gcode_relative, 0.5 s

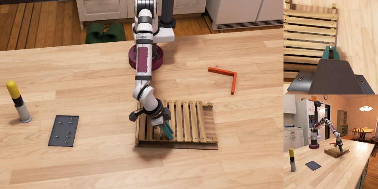R 490 22 59, 7 41 -91, 98 -17 0, 11. Camera 1131 -171 995, -67 9 -74, 13 99 0

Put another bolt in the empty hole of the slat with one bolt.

G91 G1 X-0.5 Y-2.9 Z13.8
